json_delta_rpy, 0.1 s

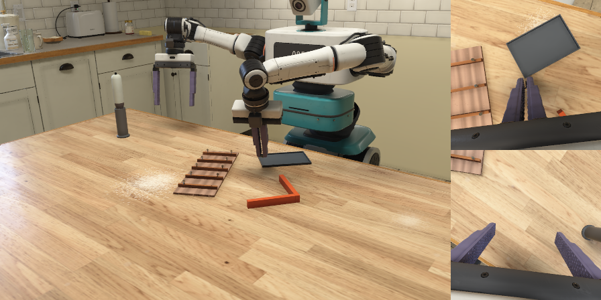R 425 -328 889, 22 11 -97, 45 -89 0, 117. L 487 95 817, -33 -14 -93, -43 90 2, 6. Base. Camera 1455 799 1275, -71 -62 -35, -65 76 -3

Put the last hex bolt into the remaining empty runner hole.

{"left": {"position": {"x": 22.7, "y": -3.2, "z": 1.1}, "rotation": {"roll": 2.9, "pitch": -6.2, "yaw": 0.1}, "grip": 0.03}}
